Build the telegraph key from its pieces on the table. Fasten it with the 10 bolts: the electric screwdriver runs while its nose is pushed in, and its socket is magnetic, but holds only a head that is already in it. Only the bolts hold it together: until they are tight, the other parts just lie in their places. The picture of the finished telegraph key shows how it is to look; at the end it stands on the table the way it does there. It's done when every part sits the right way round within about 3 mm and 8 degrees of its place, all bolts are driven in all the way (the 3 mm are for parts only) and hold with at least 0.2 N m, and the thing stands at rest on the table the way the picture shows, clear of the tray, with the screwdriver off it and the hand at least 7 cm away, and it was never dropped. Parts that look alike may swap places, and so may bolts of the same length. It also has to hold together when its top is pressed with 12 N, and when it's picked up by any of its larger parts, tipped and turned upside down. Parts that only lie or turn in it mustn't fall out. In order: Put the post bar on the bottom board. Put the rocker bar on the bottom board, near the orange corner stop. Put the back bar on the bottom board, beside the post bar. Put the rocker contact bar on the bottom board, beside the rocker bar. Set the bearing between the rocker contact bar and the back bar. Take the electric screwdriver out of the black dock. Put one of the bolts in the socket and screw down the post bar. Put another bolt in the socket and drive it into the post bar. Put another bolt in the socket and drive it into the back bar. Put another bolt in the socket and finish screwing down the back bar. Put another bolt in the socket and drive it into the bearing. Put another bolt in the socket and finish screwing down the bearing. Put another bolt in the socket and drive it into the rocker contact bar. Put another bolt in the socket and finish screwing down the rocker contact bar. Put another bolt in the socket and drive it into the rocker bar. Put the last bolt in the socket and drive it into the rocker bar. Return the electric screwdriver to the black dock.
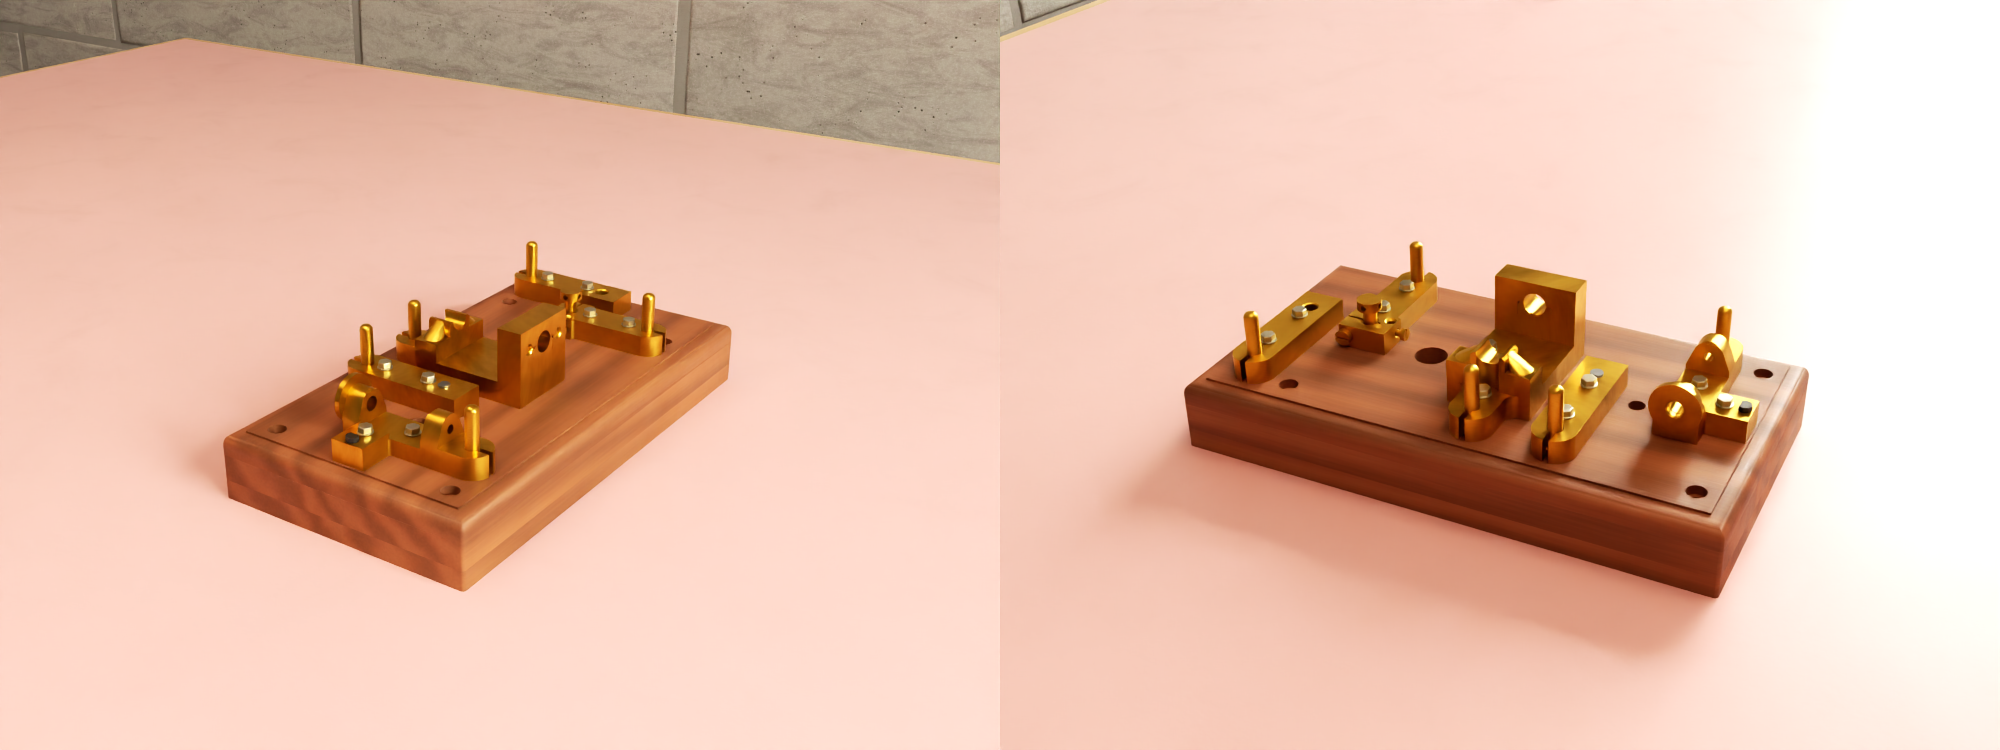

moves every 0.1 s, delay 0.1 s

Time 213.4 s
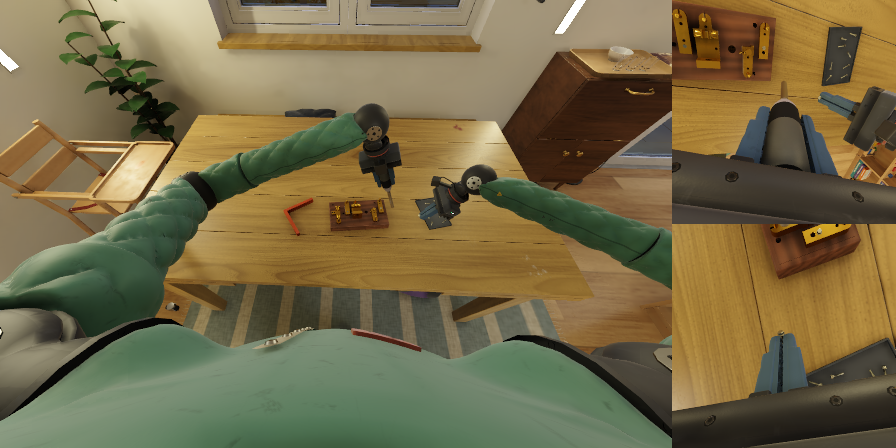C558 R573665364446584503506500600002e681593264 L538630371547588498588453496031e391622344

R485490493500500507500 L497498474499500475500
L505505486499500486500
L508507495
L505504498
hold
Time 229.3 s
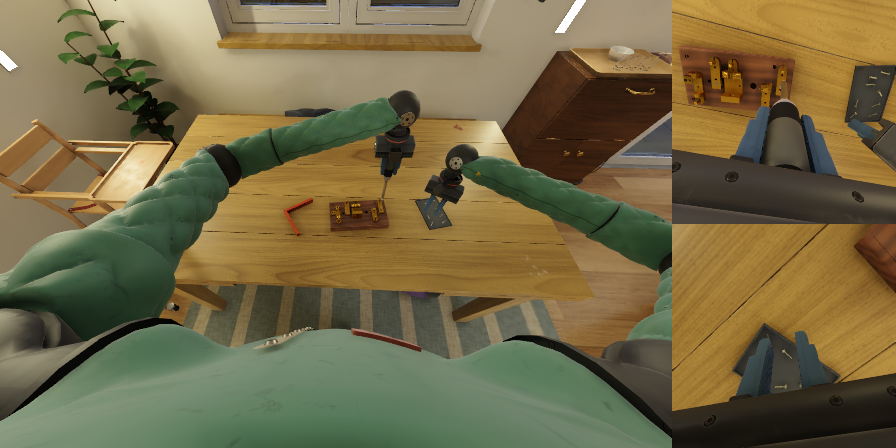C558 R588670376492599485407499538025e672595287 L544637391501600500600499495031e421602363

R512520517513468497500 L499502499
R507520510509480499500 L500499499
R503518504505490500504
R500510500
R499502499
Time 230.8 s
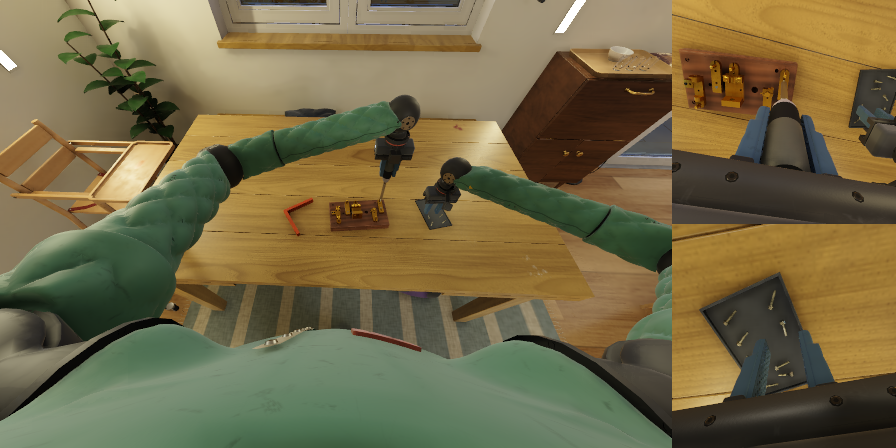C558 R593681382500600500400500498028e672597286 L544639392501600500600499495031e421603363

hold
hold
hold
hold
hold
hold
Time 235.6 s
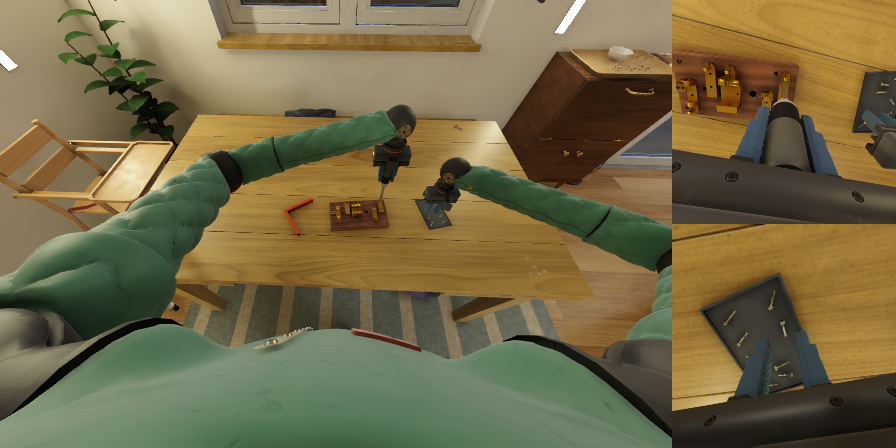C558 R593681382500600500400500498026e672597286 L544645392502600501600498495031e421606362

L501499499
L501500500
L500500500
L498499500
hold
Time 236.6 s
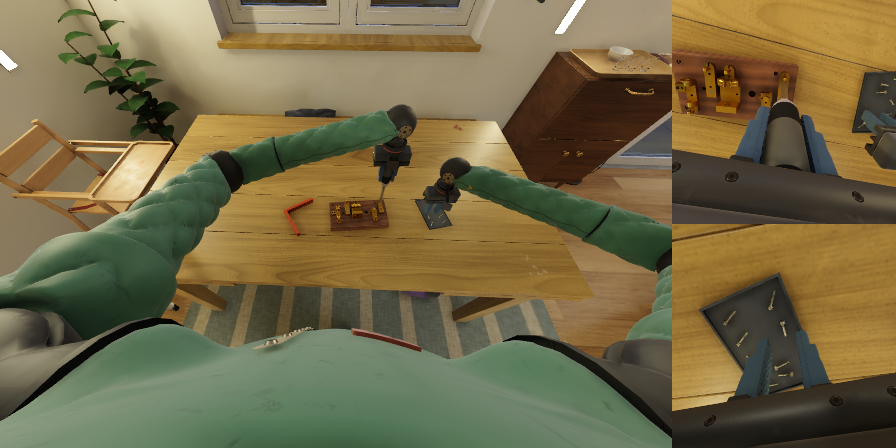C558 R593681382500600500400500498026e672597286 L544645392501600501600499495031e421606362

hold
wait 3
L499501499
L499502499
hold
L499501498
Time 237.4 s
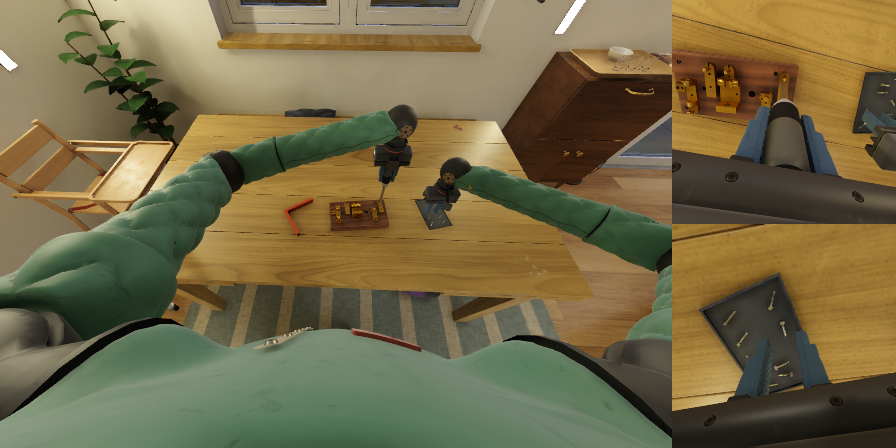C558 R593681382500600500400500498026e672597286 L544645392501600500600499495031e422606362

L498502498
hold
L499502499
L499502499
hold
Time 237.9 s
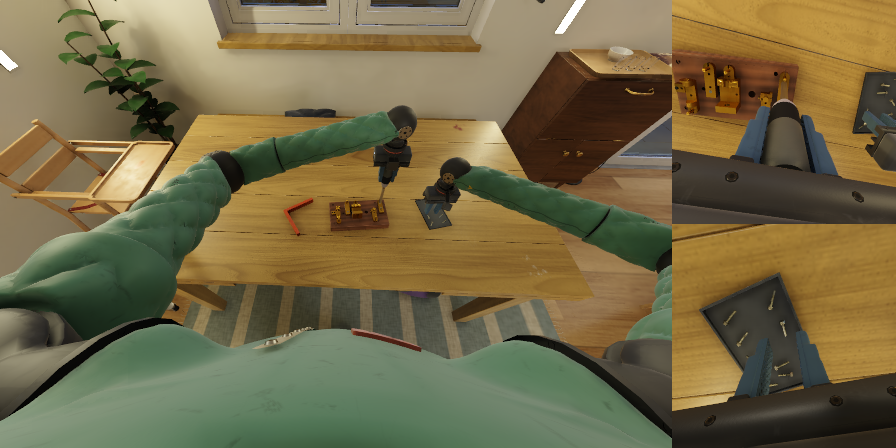C558 R593681382500600500400500498026e672597287 L544645392501600500600499495031e422606362

hold
L499502498
hold
hold
L498502499
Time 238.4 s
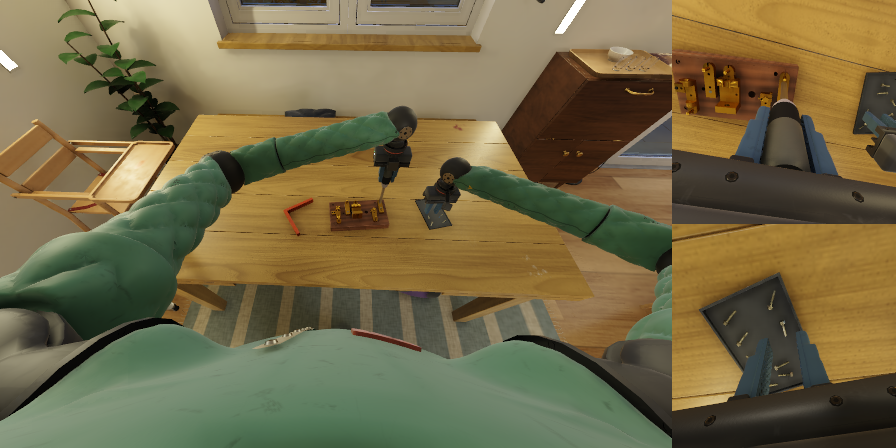C558 R593681382500600500400500498026e672597287 L544646392501600501600499495031e422606362

hold
hold
hold
hold
Le515535483
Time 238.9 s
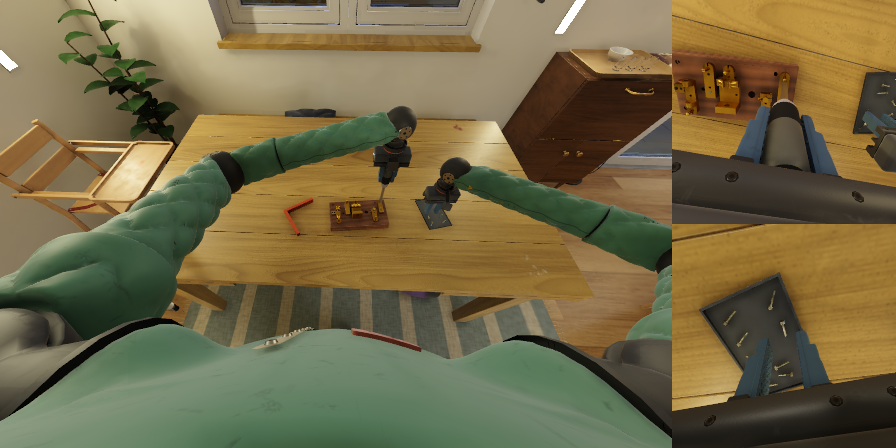C558 R593681382500600500400500498026e672597287 L544646392501600500600499495031e421606362

L499502498
L499504498
L499502500
hold
hold
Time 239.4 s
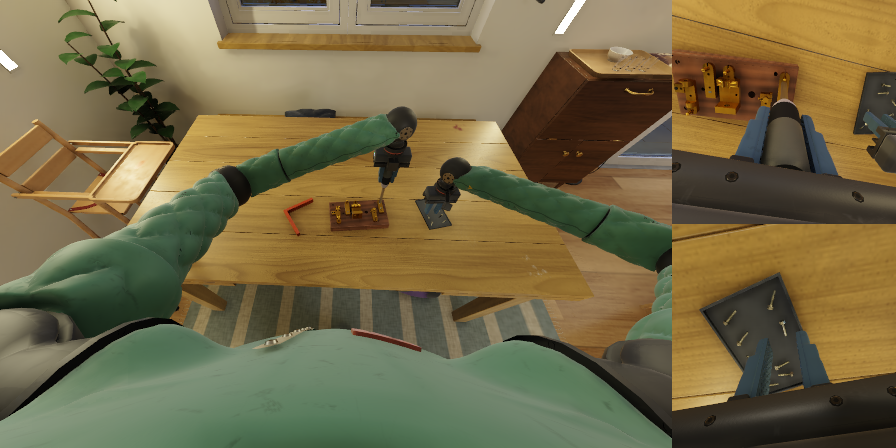C558 R593681382500600500400500498026e672597287 L544646392501600500600499495031e424615358

L498502498
hold
hold
L499503499
hold
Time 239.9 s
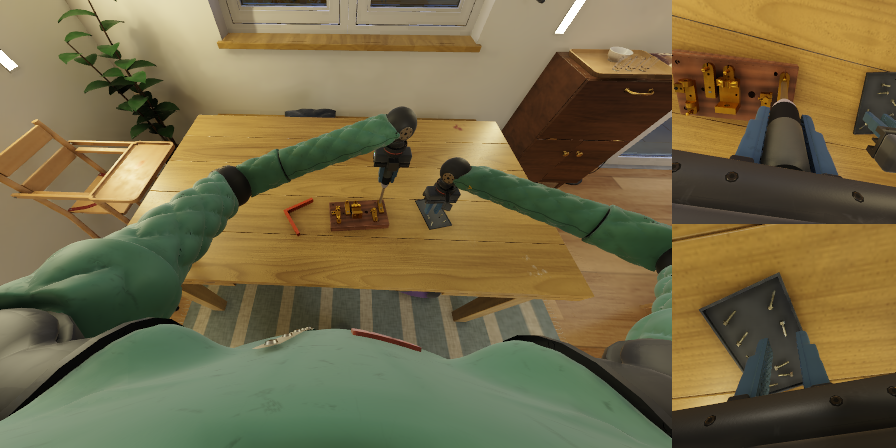C558 R593681382500600500400500498026e672597287 L544646392501600501600499495031e424615357

hold
hold
hold
hold
L498503499
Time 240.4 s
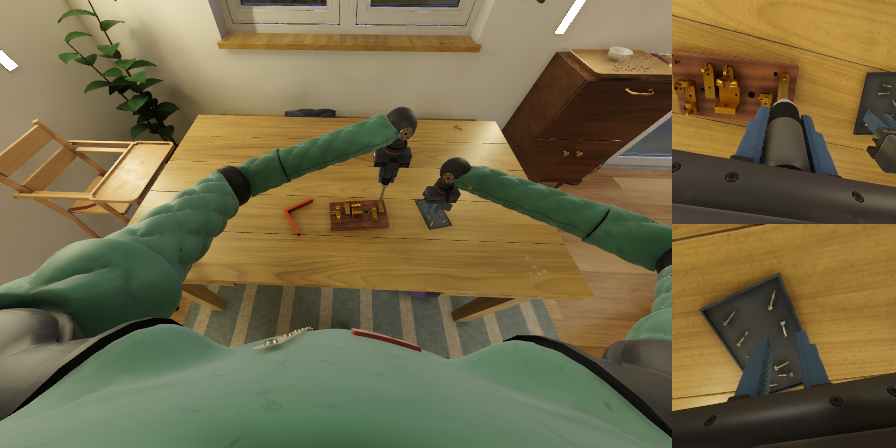C558 R593681382500600500400500498026e672597287 L544646392501600500600499495031e424615357

hold
hold
hold
hold
hold
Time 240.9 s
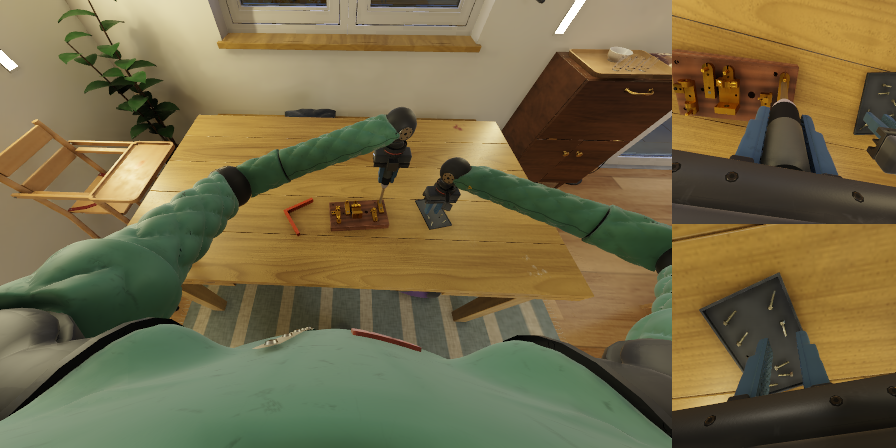C558 R593681382500600500400500498026e672597287 L544647392501600500600499495031e424615357

hold
L499503498
hold
hold
R500499499500500500483 L498502499
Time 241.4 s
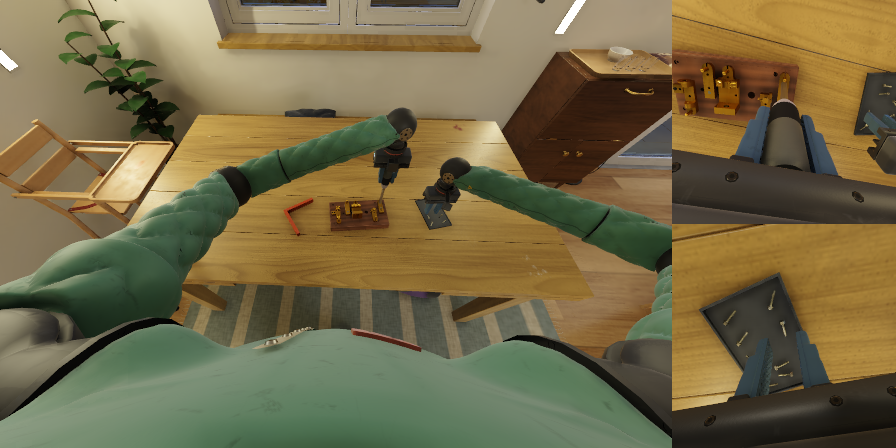C558 R593681382500600500400500498026e672597287 L544647392501600501600499495031e424615357

R499502499
R499503499
R498504499500499500500
R499504500 L499503499
R499504500
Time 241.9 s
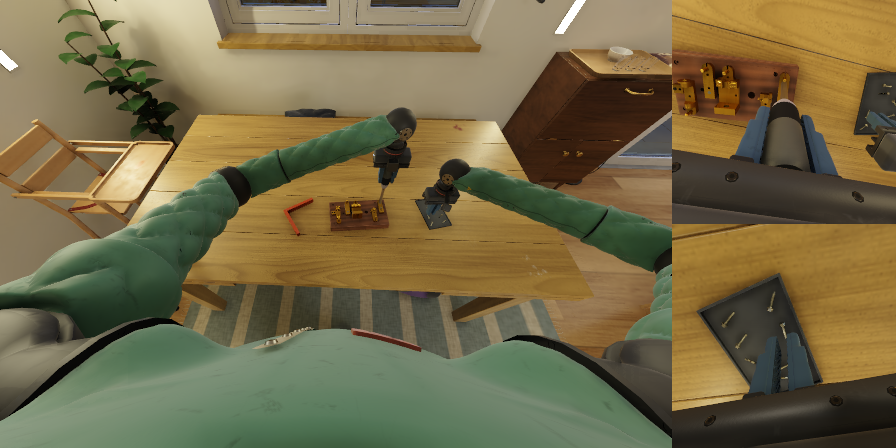C558 R593684382500600500400500497009e671598287 L544647392501600500600499495031e424615357

R499504500
R499504500
R499504499
R499504499
R499504499 L498503498
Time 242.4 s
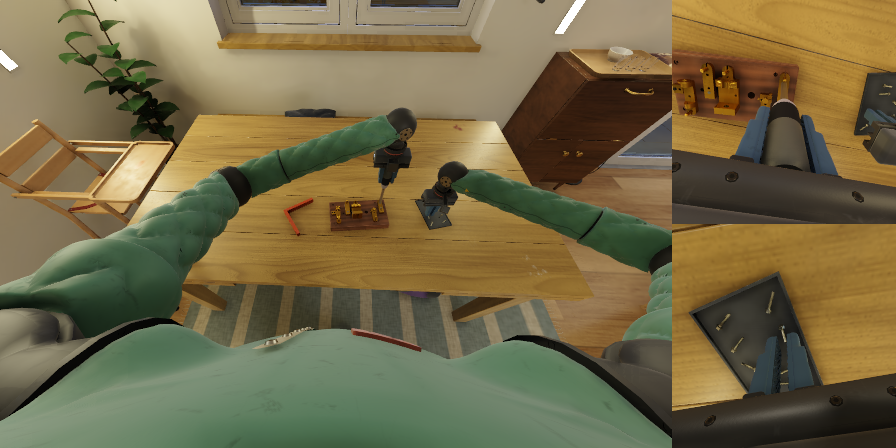C558 R593687382500600500400500497009e670599287 L544647392501600500600499495031e424615357

R499504499
R499503499
R499501499
R499501499
R499501499500499500491
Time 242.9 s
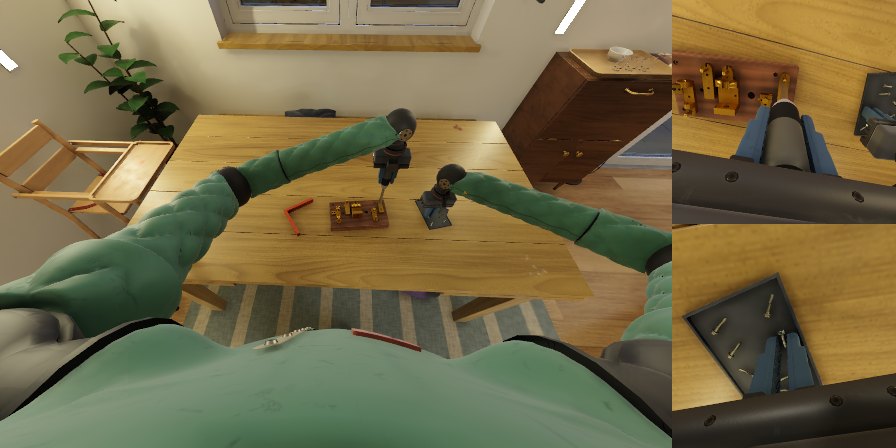C558 R593688383500600500400500497009e670600287 L544647392501600501600499495031e424615357

R499498499500500500500
hold
hold
hold
hold
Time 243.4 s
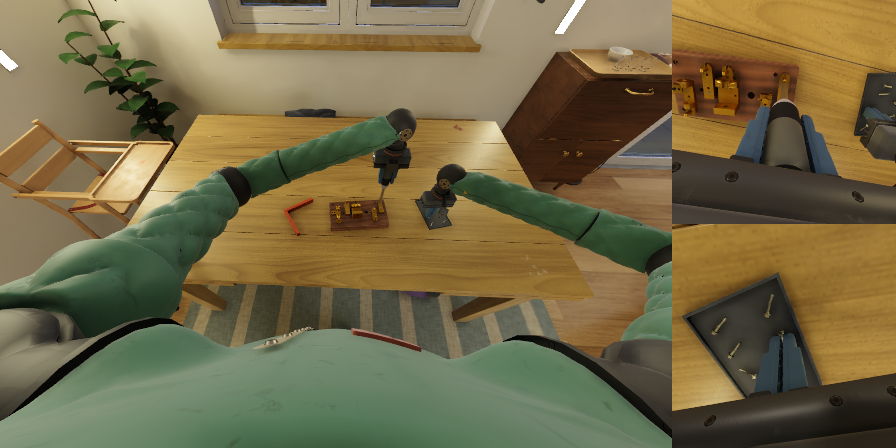C558 R593688382500600500400500497002e670600287 L544647392501600500600499495031e424615357

hold
hold
L499503499
hold
hold
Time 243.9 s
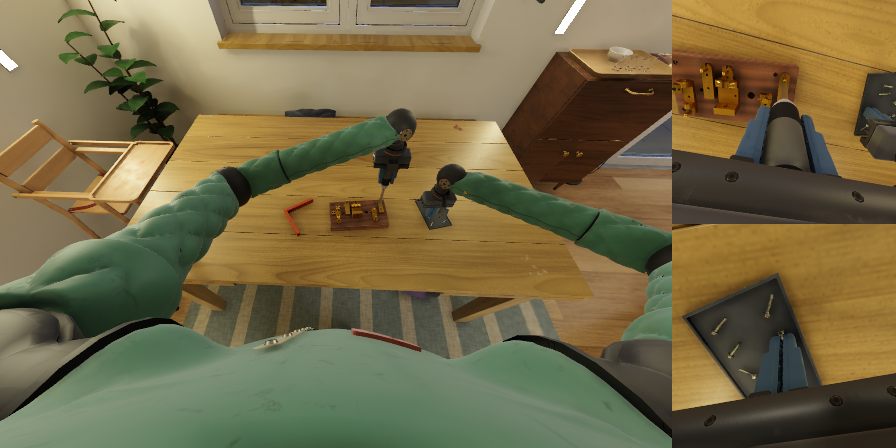C558 R593688382500600500400500497002e670600287 L544647392501600500600499495031e424615357

hold
R499493499 L498499498e502496502
R498486499500501500500 L499495498e500490506
R496480496497507500500 L499491499e500483510
R493477491494514500500 L499486499
R488475484490525501500 L498472495500500497500e497487506
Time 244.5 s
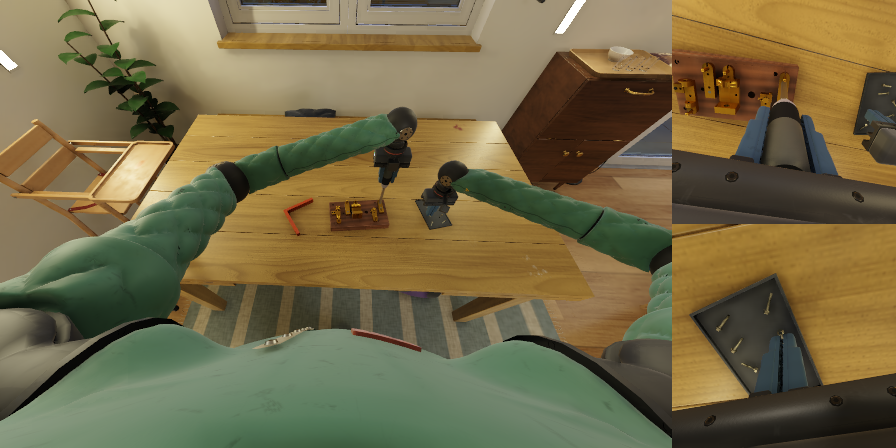C558 R592682381499600497400500504002e671598287 L544645392501600500600499495031e423610360

R484477478486535503500 L496463488501500492500
R481479477485539505500 L490469475500500481500
R479480477485540508500 L485480462499500471500
R477481478486540510500 L482486456498500467500
R477481480488541512500 L482486454498500465500
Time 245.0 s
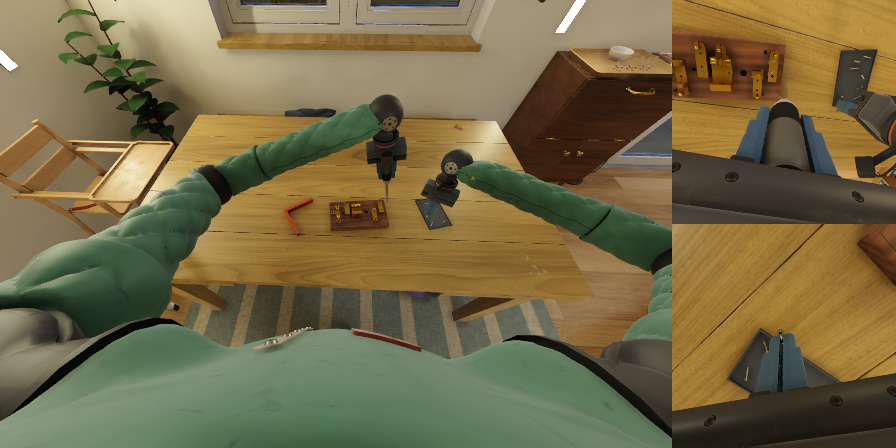C558 R583671371481596478424500565002e672599283 L540632380532595500595468496031e402620349

R478484482490541514500 L488490457498500468500
R478487483492542516500 L494496463499500473500
R480489485495539516500 L503503477499500483500
R482490488498535515500 L507508490500500493500
R484491493499525511500 L506506497
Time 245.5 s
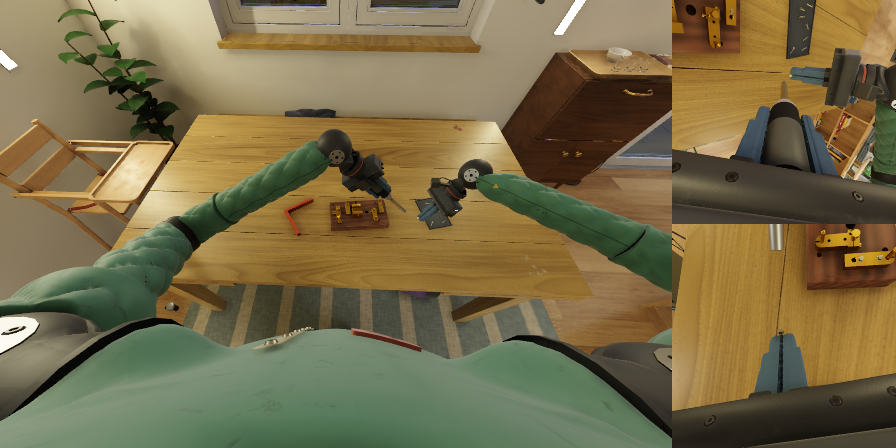C558 R572664363444583493488501599002e680596266 L537630363570571497571430497031e387638329

R487492497500512506500 L501501499500500499500
R490494499501504502500 L498499500
hold
hold
hold
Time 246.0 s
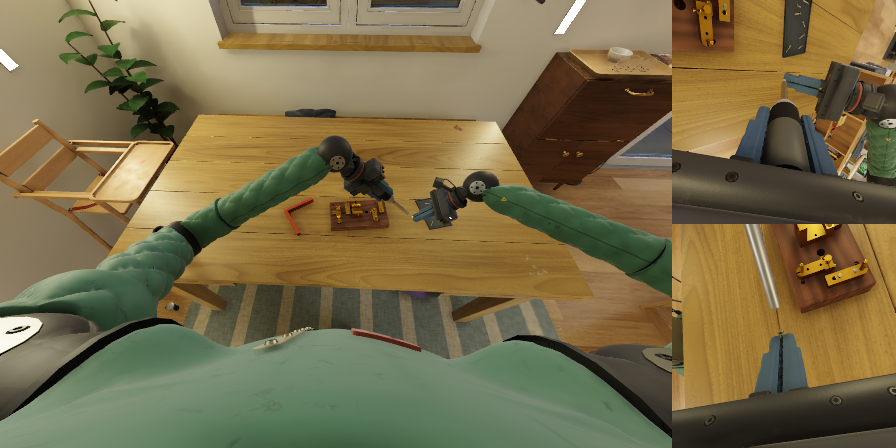C558 R568661362438578503505501600002e681596263 L538631363571570497570429497031e387639328

hold
hold
hold
hold
hold
R499498499
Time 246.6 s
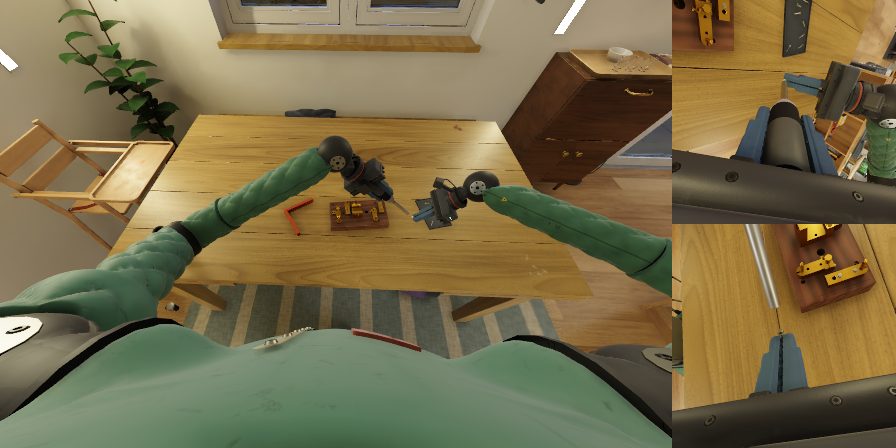C558 R568661362438578503505500600002e681596263 L538631363571570497570429497031e387639328

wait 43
L500499499
L502501499
L504502498
L505503498
L505504498
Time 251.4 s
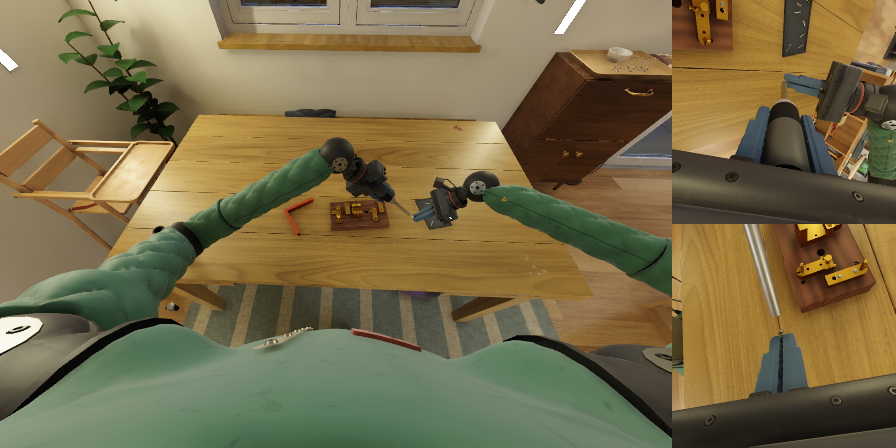C558 R568661362438578503505500600002e681596263 L540633363571570497570429497031e389639328

L505504498
R499498499 L504503498
L503502498
L502502498
L502502499
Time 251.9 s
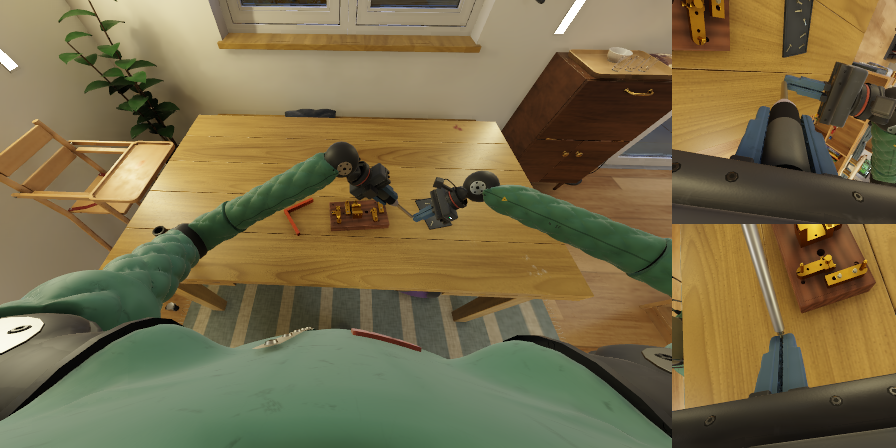C558 R568661362438578503505500600002e681596263 L542635362571570497570429497031e391641328

L503502499
L504503499
L504503498
L504503498
hold
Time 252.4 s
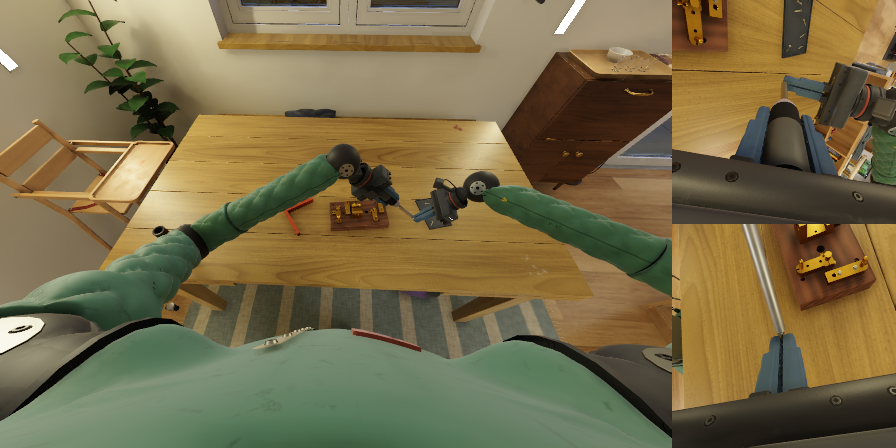C558 R568662362439579503505500600001e681596263 L544637362571570497570429497031e392642327

L501502499
L500501499
L499499499
L499498499
L499498499
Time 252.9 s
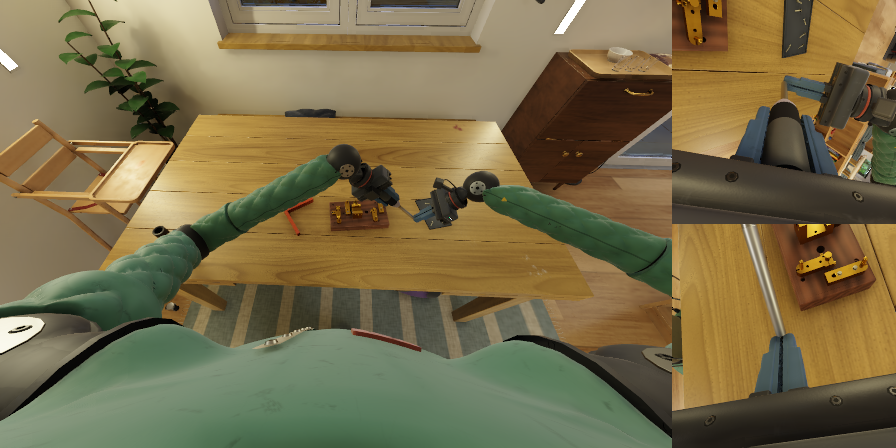C558 R568662362438579503505500600002e681596263 L544636362571570497570429497031e392642327

hold
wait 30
R498497499500500501515
R498497499500500501511 L499499499
L499498499e501496504
hold
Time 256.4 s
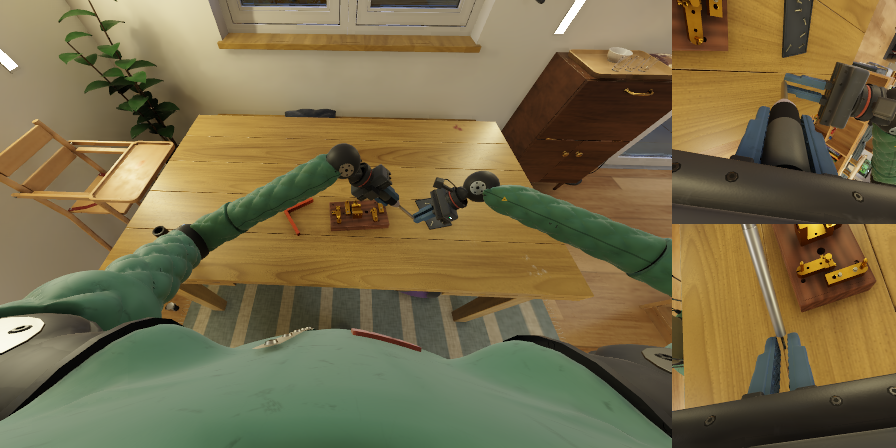C558 R568661362438578503505500600012e681596263 L543637362571570497570429497031e391641328

hold
hold
hold
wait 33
R499498499 L497497499
R503494499 L493493500500500500500
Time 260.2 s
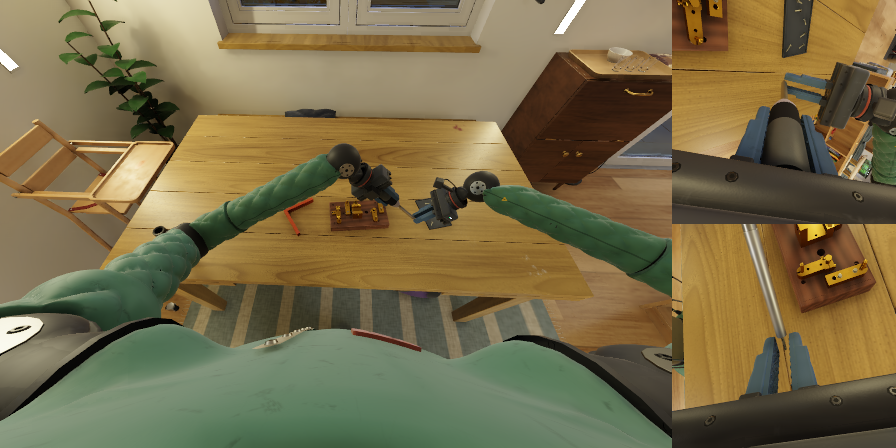C558 R568661362437578503505501600013e681596263 L543636362571570497570429497031e391641328

R508489500500503499505 L490489503500500504500
R515489504500512496500 L489489513500501516500
R521493508499522493503 L490492522501501528500
R522501511497530492500 L494495529502500535500
R521507512496535491500e500504495 L495498532502500538500
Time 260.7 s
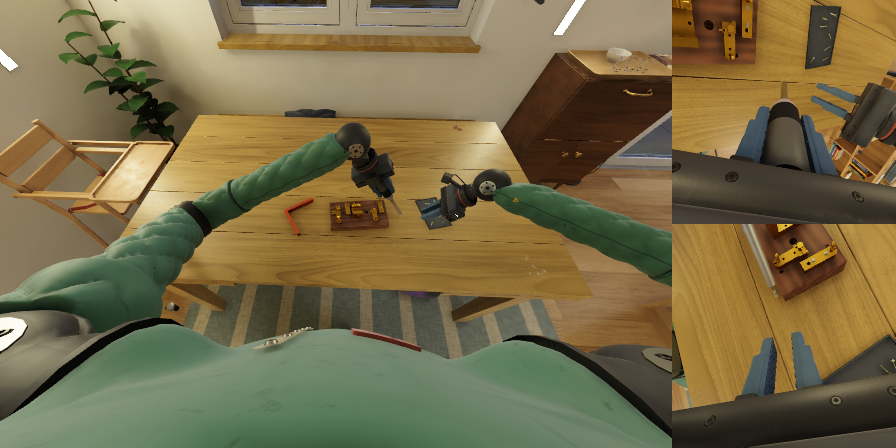C558 R578659366450584520540502592016e684589259 L539634373536593498593464495031e400625346

R520510513495538490500 L495500527501500533500e545452545
R519510512494540490504e492520503 L495503521501500527500e534450537
R519509512493541491500 L495507513501500517500e521462524
R520510511491543492506 L496509507501500508500
R521510512489544494500 L498508501
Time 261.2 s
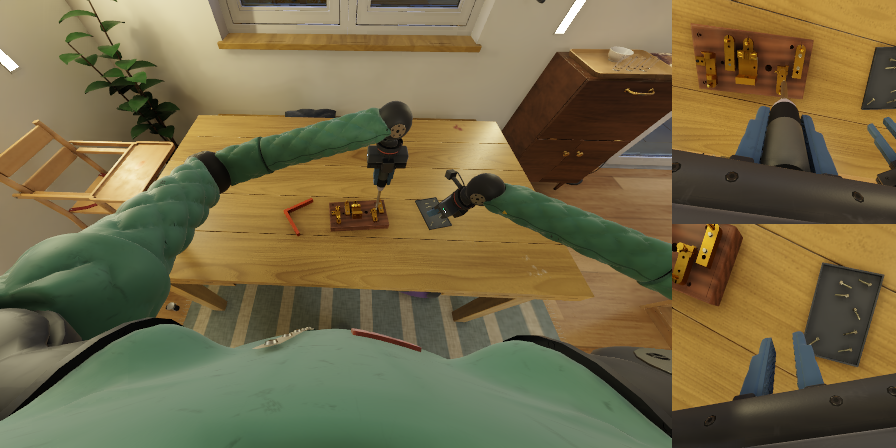C558 R588665372482593532589501546022e680597260 L537638381501600500600499495031e413605361

R520511511488544496500 L499503499
R520511511487544497500 L500499499
R520511510487543499503 L500498499500500501500
R519510509488543501500
R518510508488544503500
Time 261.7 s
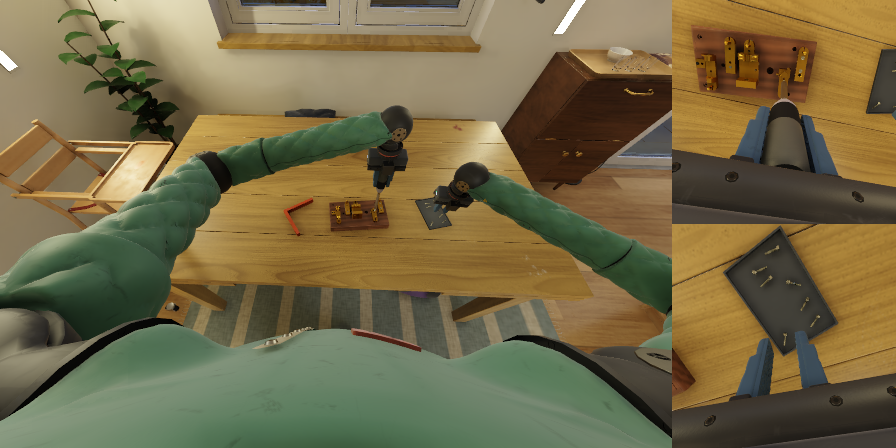C558 R601672377504599512592501460025e672610268 L537639381500600500600500495031e414605361

R515513507489541505500 L499497498
R512517506492535505500
R507518504495523504500
R504516502498511502504
R500510500
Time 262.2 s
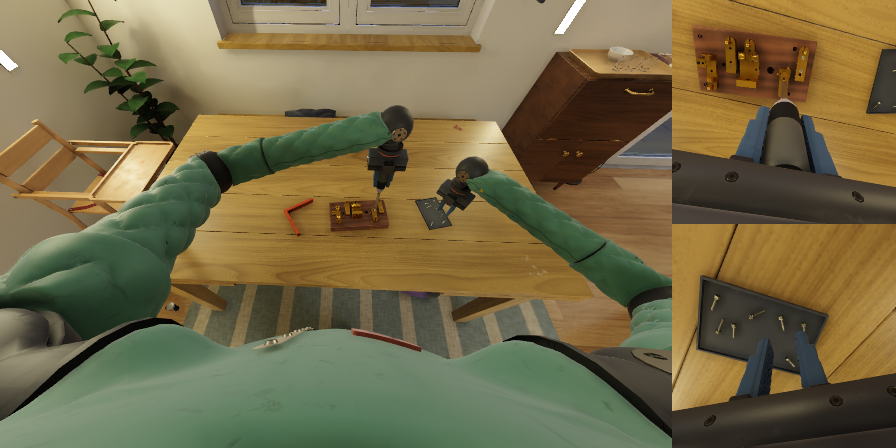C558 R606681379499600500565500424025e667618270 L537639381500600500600500495031e414605361

hold
hold
hold
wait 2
R500498499500500500503
hold
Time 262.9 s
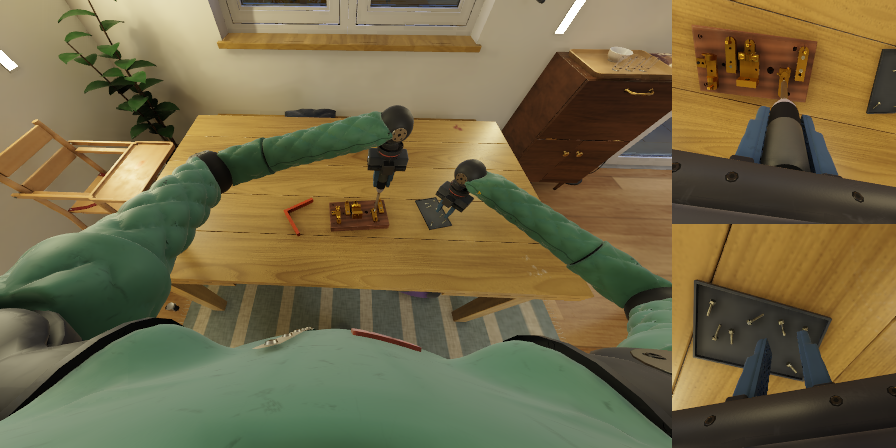C558 R606682380499600500565500424029e667618270 L537639381500600500600499495031e414605361

hold
R499498499500500500494
hold
hold
hold
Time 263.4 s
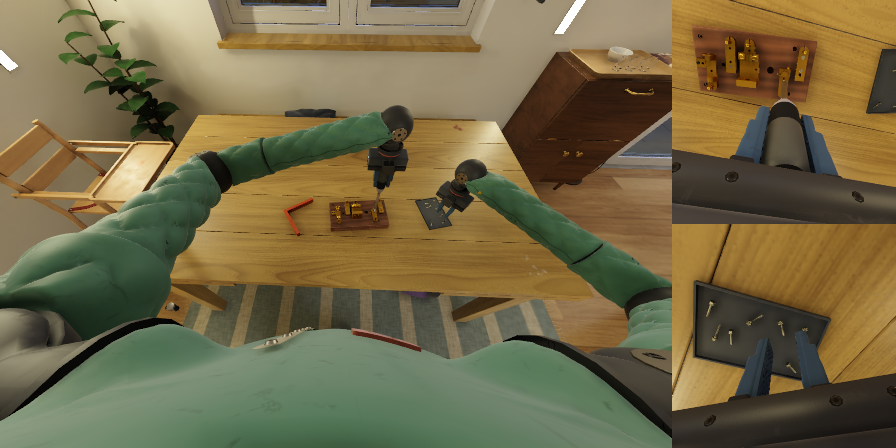C558 R606682380499600500565500424026e667618270 L537639381501600500600499495031e414605361

hold
hold
hold
hold
hold
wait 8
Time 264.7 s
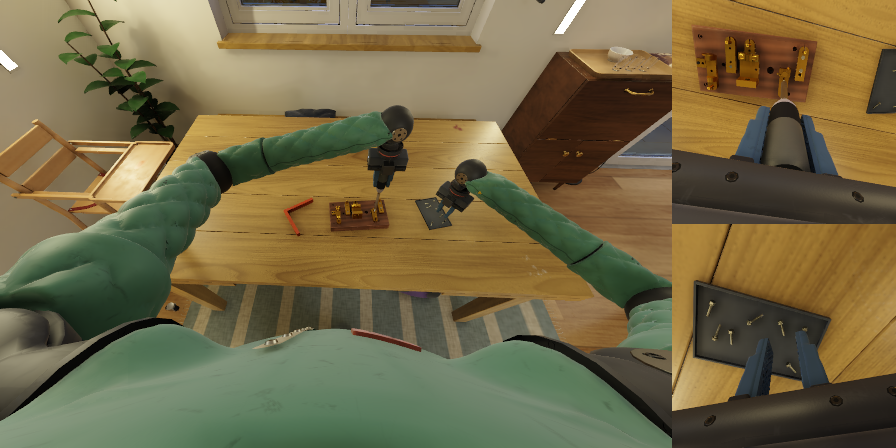C558 R606682380499600500565500424026e667618270 L537639381501600500600499495031e414605361

hold
hold
hold
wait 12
L499499499
L499500500
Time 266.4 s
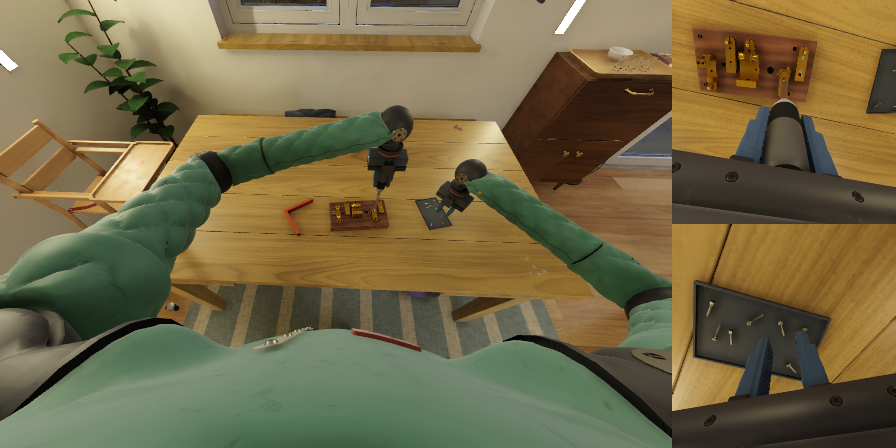C558 R606682380499600500565500424026e667618270 L537639381501600500600499495031e414605361

L498501500
L498502500
L498503499
L499503499
L499504499
